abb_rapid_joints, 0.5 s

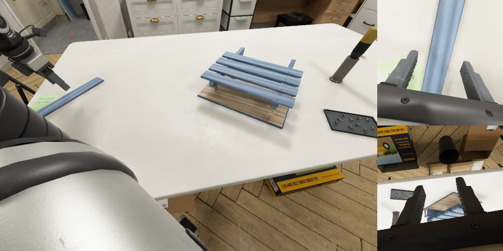R joints 114 88 -97 119 -67 79 152, 375 -302 184, 25 43 -87, -86 50 0, 47. L joints 98 117 -95 76 94 -80 146, 187 709 65, 25 3 -97, 14 -99 0, 66. Torso joints 285. Base. Head 39 49. Camera 100 49 395, 51 41 -76, 63 -78 0
T_ROB_R: MoveAbsJ [114.3,88.5,-96.8,118.6,-66.8,78.7,152.0], vmax, fine, tool0;
T_ROB_R: g_MoveTo 47.2;
T_ROB_L: MoveAbsJ [98.3,117.3,-94.6,75.7,93.6,-79.6,145.8], vmax, fine, tool0;
T_ROB_L: g_MoveTo 65.6;
Set_torso [285.1];
Set_base [0.0,0.0,0.0];
Set_head [39.0,49.1];

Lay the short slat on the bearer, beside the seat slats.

T_ROB_L: MoveAbsJ [96.6,102.1,-93.9,63.9,94.9,-78.9,149.1], vmax, fine, tool0;
